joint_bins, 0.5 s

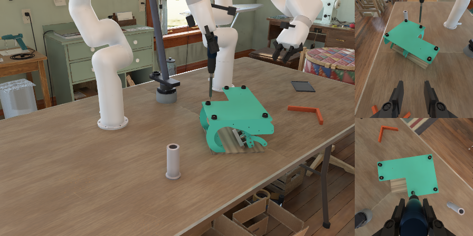R joints 19 -32 10 131 14 61 -23, 389 -101 357, 25 26 -93, 73 -69 0, 34. L joints 23 -19 -36 136 35 72 -114, 424 269 261, 0 -71 -71, -100 0 0, 40. Camera 1172 -912 616, -69 58 -43, 64 77 0

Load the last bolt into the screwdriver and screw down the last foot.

128 127 128 131 128 126 128 56 128 128 128 128 128 128 128 113
